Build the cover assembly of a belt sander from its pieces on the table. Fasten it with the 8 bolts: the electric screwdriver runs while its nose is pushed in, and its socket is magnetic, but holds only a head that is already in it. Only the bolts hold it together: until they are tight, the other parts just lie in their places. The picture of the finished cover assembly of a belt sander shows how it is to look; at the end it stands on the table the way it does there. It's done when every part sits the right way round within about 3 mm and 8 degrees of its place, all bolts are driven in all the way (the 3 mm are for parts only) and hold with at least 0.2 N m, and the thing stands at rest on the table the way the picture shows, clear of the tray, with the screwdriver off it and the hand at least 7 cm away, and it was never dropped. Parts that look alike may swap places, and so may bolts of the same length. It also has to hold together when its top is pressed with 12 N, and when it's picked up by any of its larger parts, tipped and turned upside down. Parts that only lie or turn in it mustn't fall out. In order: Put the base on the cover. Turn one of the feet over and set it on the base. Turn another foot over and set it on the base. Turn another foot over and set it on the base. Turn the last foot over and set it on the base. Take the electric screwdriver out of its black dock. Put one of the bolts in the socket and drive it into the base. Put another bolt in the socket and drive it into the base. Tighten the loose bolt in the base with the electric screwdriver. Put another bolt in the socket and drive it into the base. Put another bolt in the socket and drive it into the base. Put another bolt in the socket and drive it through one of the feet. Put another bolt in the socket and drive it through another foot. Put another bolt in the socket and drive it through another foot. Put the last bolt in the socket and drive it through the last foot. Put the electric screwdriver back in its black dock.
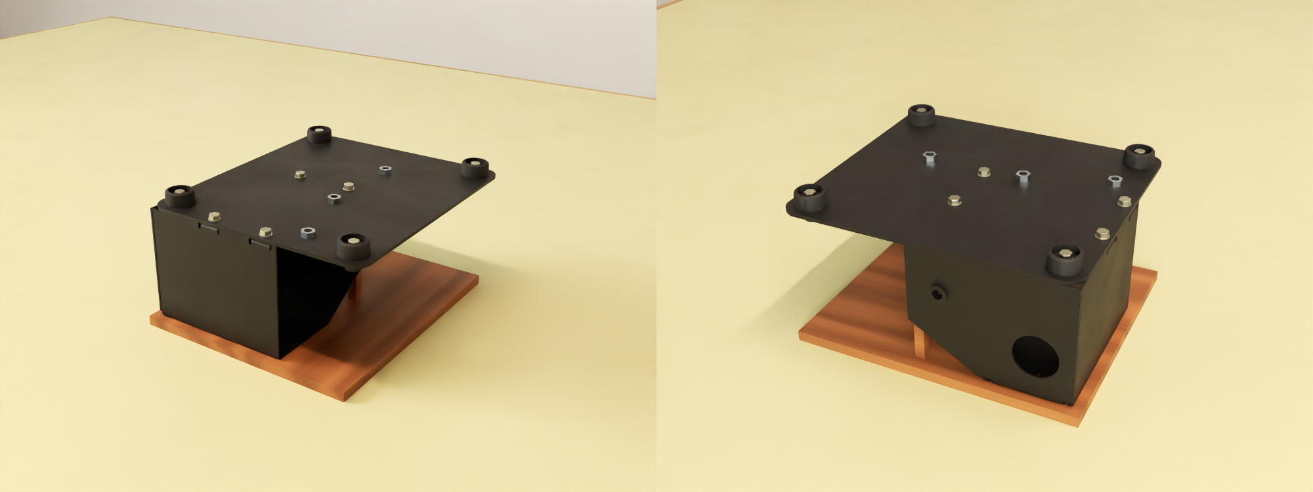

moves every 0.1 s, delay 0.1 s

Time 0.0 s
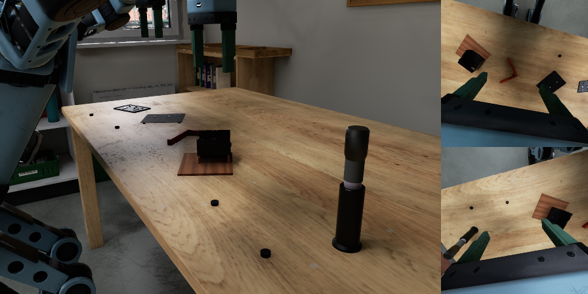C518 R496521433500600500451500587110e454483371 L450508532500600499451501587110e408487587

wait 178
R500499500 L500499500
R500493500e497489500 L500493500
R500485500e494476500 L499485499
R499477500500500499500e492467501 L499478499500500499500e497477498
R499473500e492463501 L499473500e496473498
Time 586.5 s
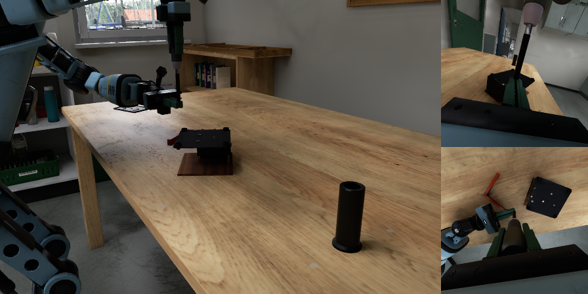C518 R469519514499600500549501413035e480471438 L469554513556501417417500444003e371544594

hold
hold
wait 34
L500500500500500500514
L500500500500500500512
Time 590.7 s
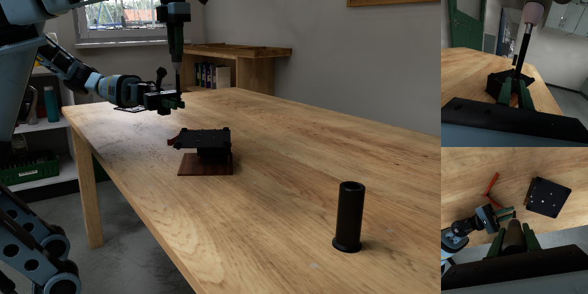C518 R469519514499600500549500413035e480471438 L469555514556500417417500444015e371544594

hold
L498500502
L496500505
R501499498 L492500512
R502499495 L487500520
R506500488 L481501528501500502500
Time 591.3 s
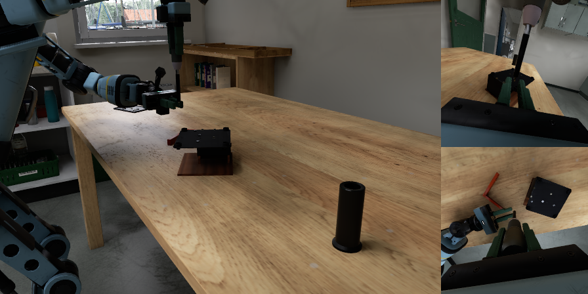C518 R470519513499600500549500413035e480471437 L467555517557501418418500443015e366544597

R510502479 L478503535502500505496
R515506470 L477505540504500509500
R519510463 L477507542505500513500
R521512459 L478507545506499515500e481460533
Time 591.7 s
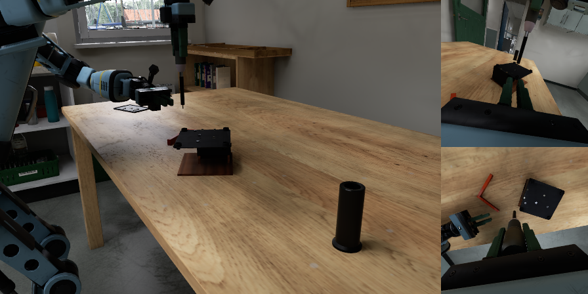C518 R475521503499600500549501413035e480474424 L457556533556510418418494443011e356534610

R521513459 L477509546507498517500
R518514463e493507464 L477509546508498517500
R515514469 L476509546508498517500
R510513478 L477510547508497517500
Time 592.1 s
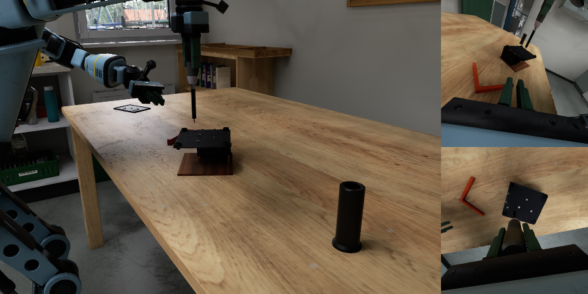C518 R483527486499600500549501413035e477478408 L447560554554533422423480439011e347517621

R506512486 L477510548508496517500
R503509493 L478510548508495516500
R501505498 L478509547509495516500
R500503500 L477509547509495516500
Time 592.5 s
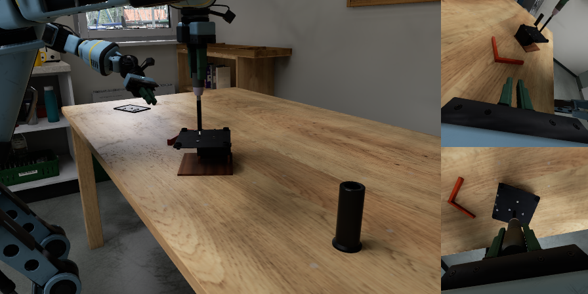C518 R486532481499600500549500413035e476481404 L437564575548554431434470431011e340505625

L476509548509494516500e488479504
L476509548509494515500
L476507548509493515500
L476507547510493515500
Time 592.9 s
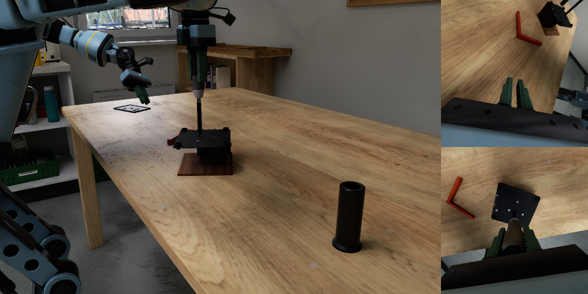C518 R486533481499600500549500413035e476481404 L427568596539573444449466421011e334498626

L476507549510492514500
L476508549510492514500
R500499500 L477507549511492514500e498491500
L477507548511492513500
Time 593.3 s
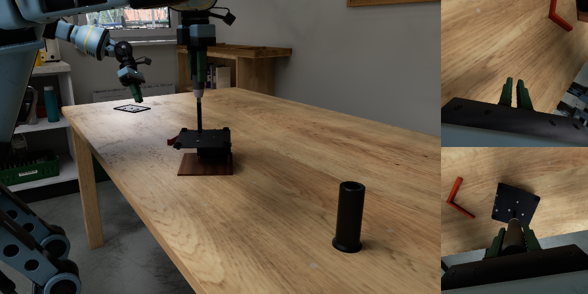C518 R486533481499600500549500413035e476481404 L416571617527588460466470411011e331494626

L476507548511491512500
L475508549512491512500
L476507549512491512500
L477507548512491511500e505496501
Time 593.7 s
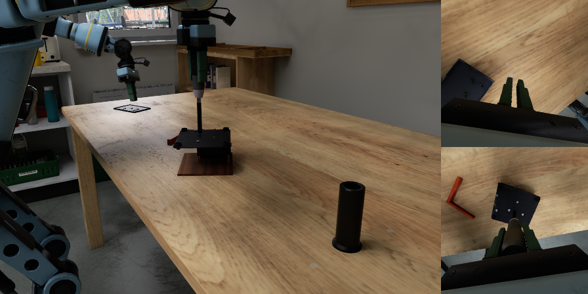C518 R486533481499600500549500413035e476480404 L405574639514597479484481403011e331493626

L479507546512491510500
L482508538511492508500
L486512529508494506500
L491515519505496504500
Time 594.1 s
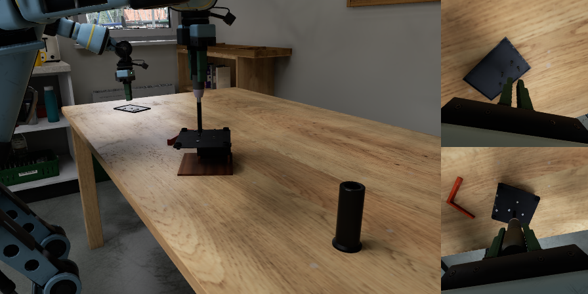C518 R486532481500600500549500413035e476481404 L397578657502600496498496400011e334493626

L496516509503498502500
L499513503
L499510500
L500505500
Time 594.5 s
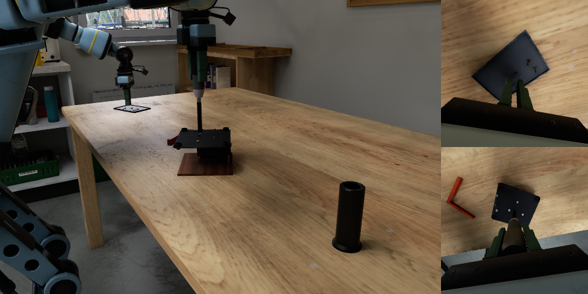C518 R486533481499600500549500413035e476481404 L395584661500600499501499400011e336495626

hold
hold
hold
hold
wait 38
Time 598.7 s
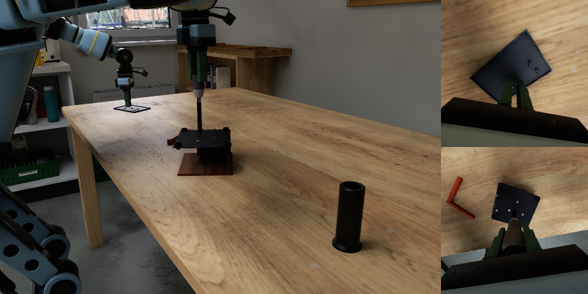C518 R486533481499600500549500413035e476481404 L395585661500600499501499400011e336495626

hold
hold
hold
hold
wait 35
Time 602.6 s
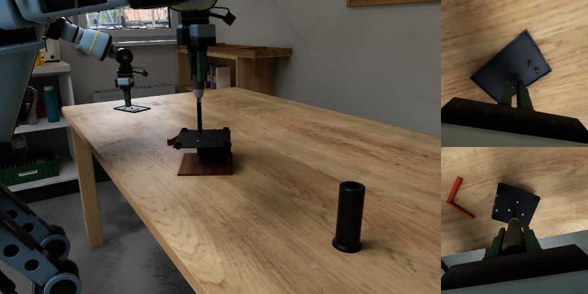C518 R486533481499600500549500413035e476481404 L395585661500600499501499400011e336495626

hold
R500500500
hold
R501501500
hold
R500500500
R499500500
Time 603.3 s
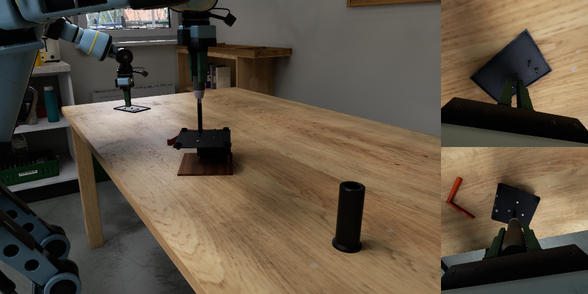C518 R486533481499600500549500413035e476481404 L395585661500600499501499400011e336495626

R499501500
R500501499
R500501499
R500501500
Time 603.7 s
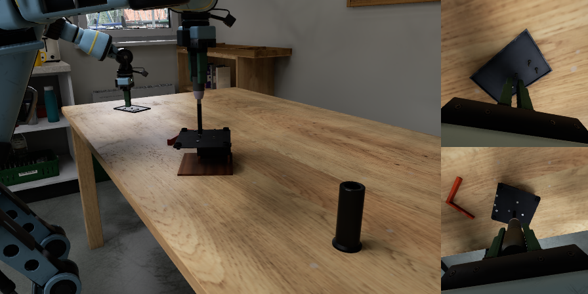C518 R486534480499600500549500413035e476482404 L395585661500600499501499400011e336495626

hold
R500500500
hold
hold
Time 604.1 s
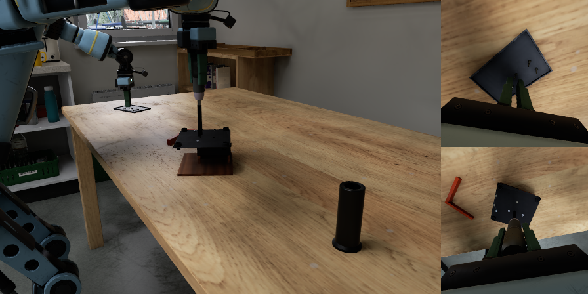C518 R486534480499600500549500413035e476482404 L395585661500600499501499400011e336495626

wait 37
L500498500
L500495500
L500491500500500504500
L499488500500501508500
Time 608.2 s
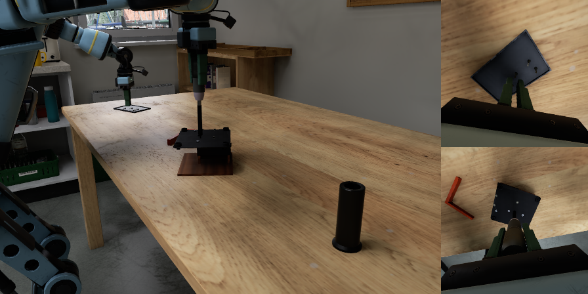C518 R486534480499600500549500413035e476482404 L395583661497600499501499400011e337495626

L500488500500501514500
L499489500500501519500
L500494500500502519500e539498496
L499501500501502517500
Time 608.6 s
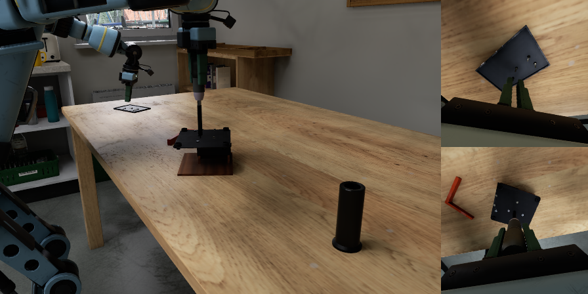C518 R486534480499600500549500413035e476482404 L395579661474596499499499400011e349494625

L499507500501501512500
L499512500500500506500
L500512500
L500509500
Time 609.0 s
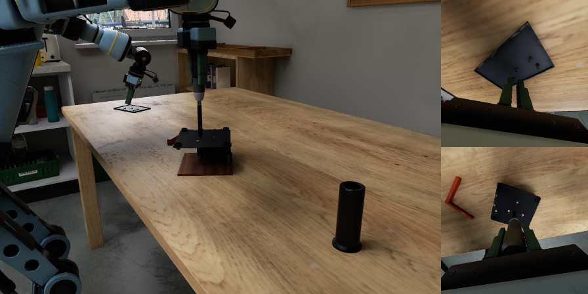C518 R486534480499600500549500413035e476482404 L394583661463593500499499400011e358497623

L500505500
hold
hold
hold
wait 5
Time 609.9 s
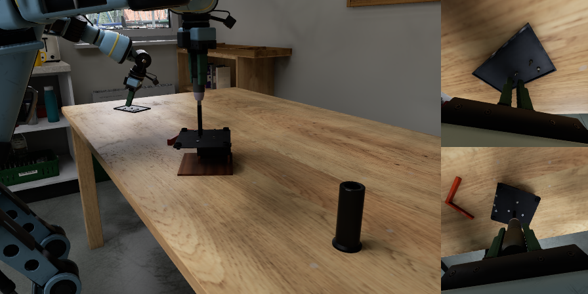C518 R486534480499600500549500413035e476482404 L394584661463593500499500400011e358498623

hold
L500500500500500501500
hold
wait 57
L500502500500501500500
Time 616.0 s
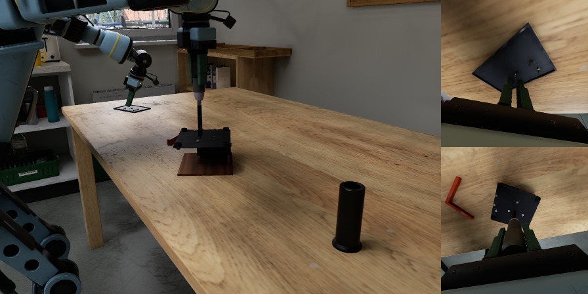C518 R486534480499600500549500413035e476482404 L394584661462593500499500400011e358498623

L501505501500503500500
L500507501500503500500
L499507500500502500500
L499505500
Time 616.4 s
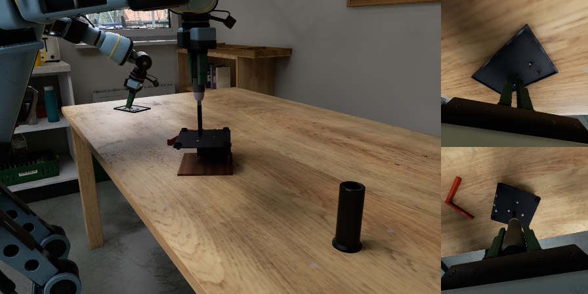C518 R486534480499600500549500413035e476482404 L394587661462592501495499400011e359499623

L500503500
L500502500
hold
R500499501 L500503500500500499490
hold
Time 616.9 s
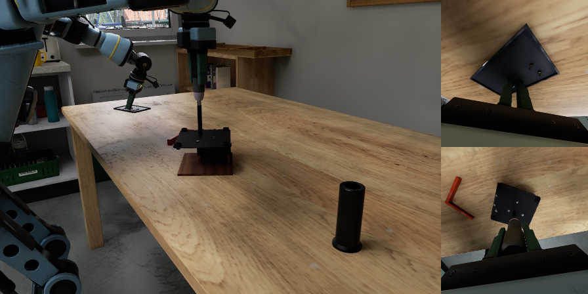C518 R486534480499600500549500413035e476482404 L394587661462593502495500400010e359499623

hold
hold
hold
hold
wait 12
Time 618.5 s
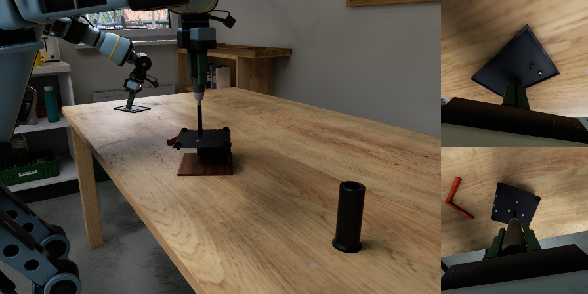C518 R486534480499600500549500413035e476482404 L394587661463593502495500400002e359499623

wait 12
L500502499
R500501500 L499499499
R500503500 L500495499
L501488496499501500500
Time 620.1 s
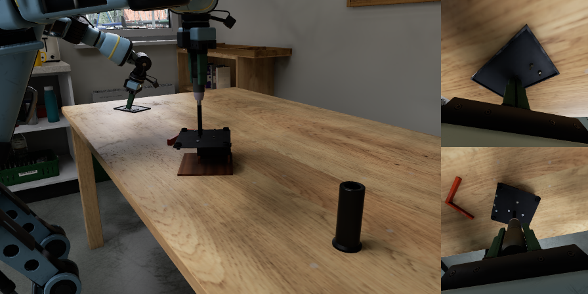C518 R486535480499600500549500413035e476482404 L394587661463593502495500400002e358499623

R499500499 L504483491498501499500
L508484481496502498500
R501500499 L513486471494503496500
R502500500 L517490461492504494500
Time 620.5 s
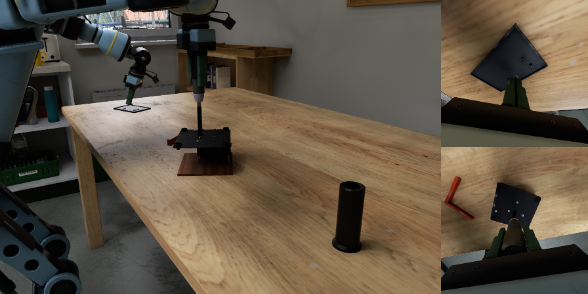C518 R486535480500600500549500413035e476482404 L397580655465594499492496400002e354494624

R502500501 L520493453491505493500
R501500502 L521496451491506493500
R500500502 L523496451491506493500e501496500
R499500502 L524497450490505492500
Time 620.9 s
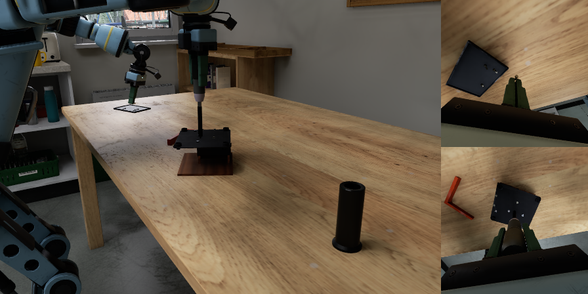C518 R486535481499600500549500413035e476482405 L406577635474596489483485403002e352492625

R497500501 L524496450490505492500
R497500499 L522497450491506492500
R498500498 L523496450492506491500
R500500498 L523495450492505491500e508500498
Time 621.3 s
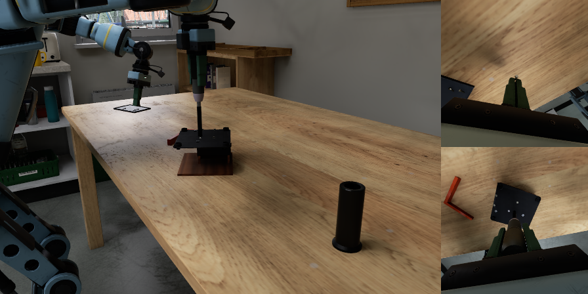C518 R485535481500600500549500413035e476482404 L416576613485596479472475407002e354493625

R502500500 L522495450492505491500
R502501500 L523495451492506491500
R500502500 L523496450492506490500
R500503500 L523495451493505490500
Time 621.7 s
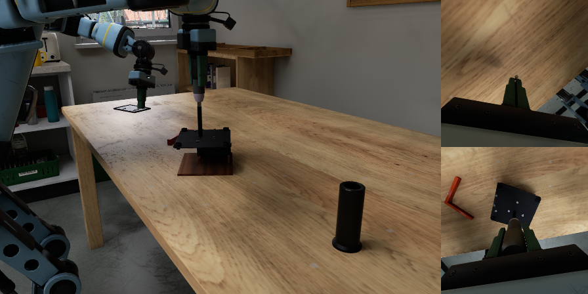C518 R486535480499600500549500413035e476482404 L426573591495595468460469414002e359495623

R500505500 L522495450493505490500e516503495
L522494451493505490500
R500504500 L522494451494505490500
R500504500 L522495451494505489500
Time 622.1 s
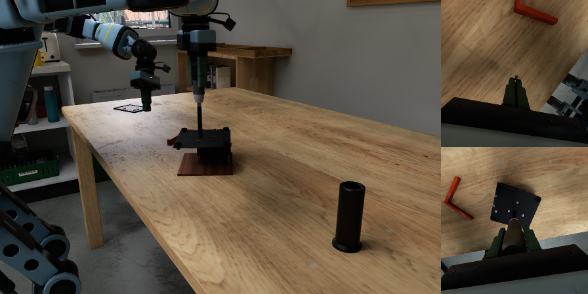C518 R486536480499600500549500413035e476482404 L435571569506591459449467421002e366497620

L523495451494505489500
L523494451494505489500e522507489
L523494451494505489500
R500504500 L523494452495504489500
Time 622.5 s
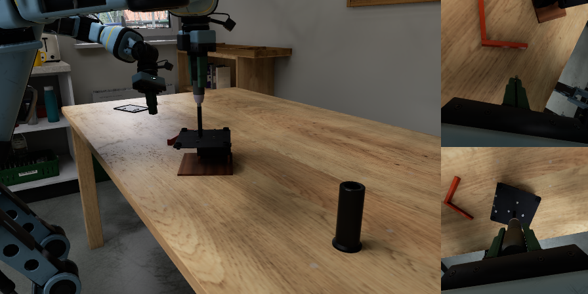C518 R486536480500600500549500413035e476482404 L445569547517585450437470428002e376500615

L523494452495504488500
L523494450495504488500e526507482
R500504500 L523495451496504488500
L523494452496504488500
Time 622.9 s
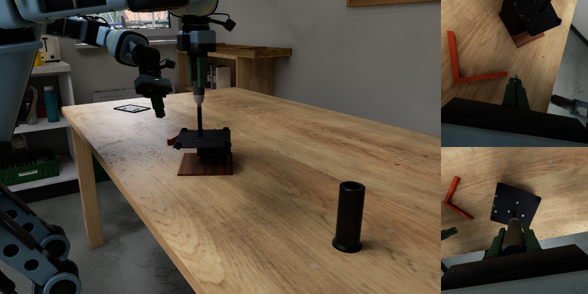C518 R486536481500600500549500413035e476483404 L455566525528577443428477434002e388504607

L522494452496503488500
R500504500 L522494452496503488500
L522494452496503487500e523510471
L522495453497503487500
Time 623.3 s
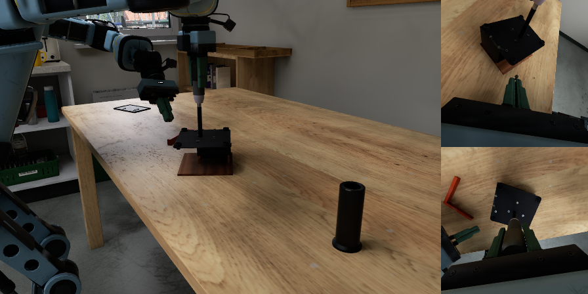C518 R486536481500600500549500413035e476482404 L465563504537567436421487440002e398509595

R500504500 L522496454497502488500
L521500459497502490500
R500504500 L519504465498501492500
L515509475499500495500e510510475
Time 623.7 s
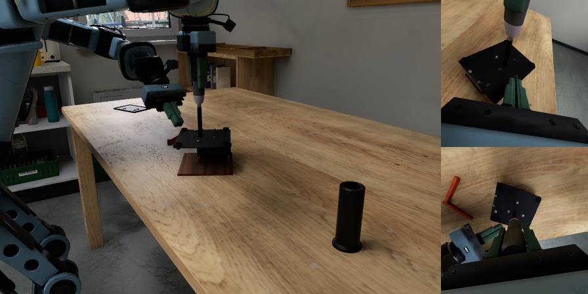C518 R486536481500600500549500413035e476482404 L474562484545558432418497443002e405516581

L511512484500500498500
R500504500 L508512491
L504510495
L502507499
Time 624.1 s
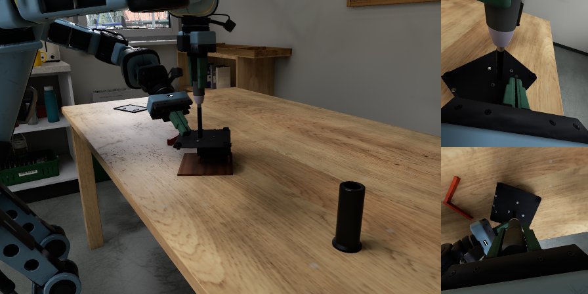C518 R486536480500600500549500413035e476482404 L478567477547556431418499443002e408518575

R500504500 L501505501
hold
hold
R501505500
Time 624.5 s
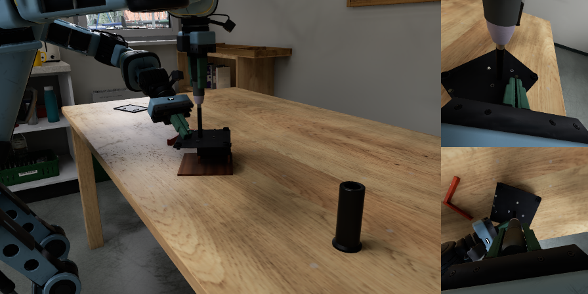C518 R486537481500600500549500413035e476483404 L478568477547555431418500443002e407518574

hold
hold
hold
hold
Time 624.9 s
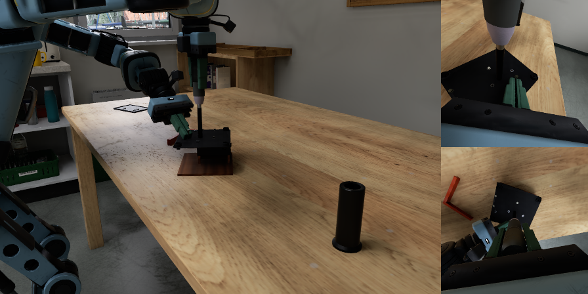C518 R486537481499600500549500413035e476483404 L478568477547555431418499443002e407518574

hold
hold
R500504500
hold
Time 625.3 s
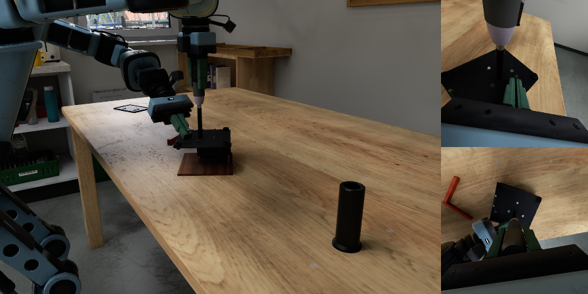C518 R486537481500600500549500413035e476483404 L478568477547555431418499443002e407518574

hold
hold
R501504500
hold
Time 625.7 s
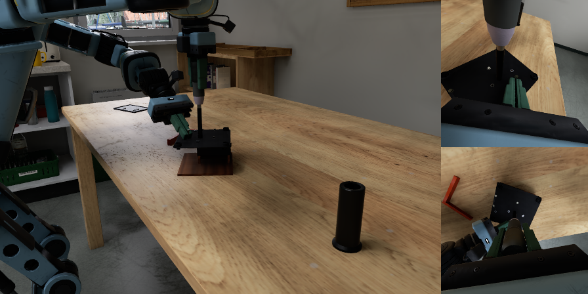C518 R486537481500600500550500413035e476483404 L478568477547555431418499443002e407518574

hold
hold
hold
hold
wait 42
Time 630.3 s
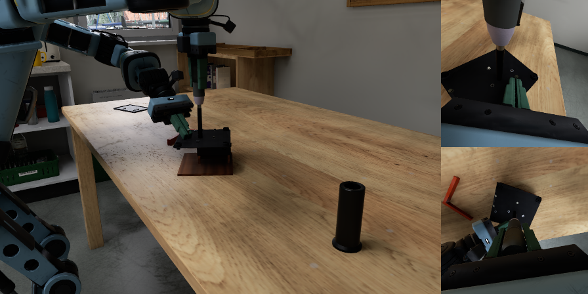C518 R486537481500600500549500413035e476483404 L478568477547555431418500443002e407518574

hold
hold
hold
hold
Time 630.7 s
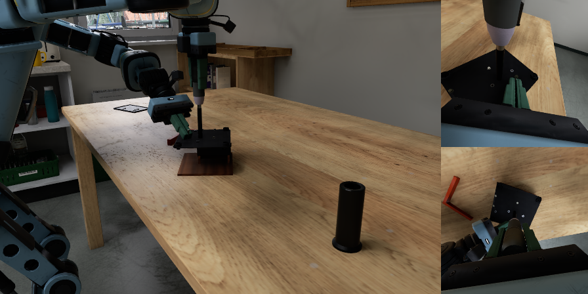C518 R486537481500600500549500413035e476483404 L478568477547555431418500443002e407518574

hold
R500503500
R500500500
R501497500
R501496500
R500494500
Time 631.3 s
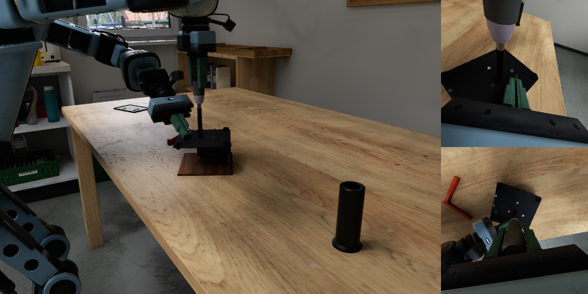C518 R486536480499600500549500413035e476483404 L478568477547555431417499444002e407518575

R500492500
R500490500 L500502501
R500487500 L500498501
R500479501 L500491501
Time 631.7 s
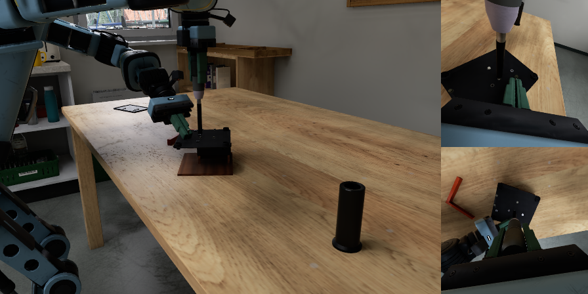C518 R486532480499600500549500413035e476481404 L478567477547556431418499443002e407518575

R500471501 L500481500500500499500
R498467499e498484501 L500476500499500498500
R496467497 L500476500498500499500e501492506
R493471496e497487498 L500479499497500499500
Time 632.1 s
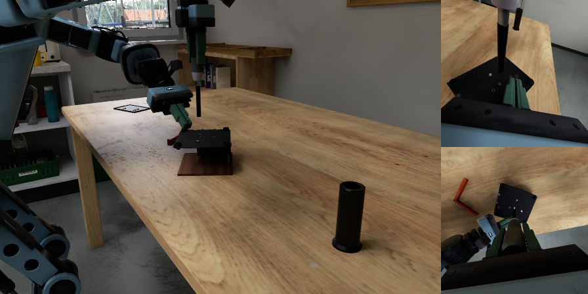C518 R485518480500600501549500413035e475475404 L478557477548554431418500443002e408514577

R488482494 L499488500497500499500e500500505
R487486494e496492493 L501488500
R487500492 Le501505502
R492498495e497496494 L501496500500500499500
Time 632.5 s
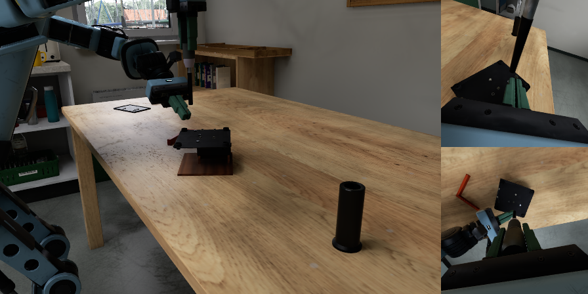C518 R480512477500600501549500413035e474473402 L478553477549551429418500443002e408513578

R495505497
L501497500
hold
R500500500
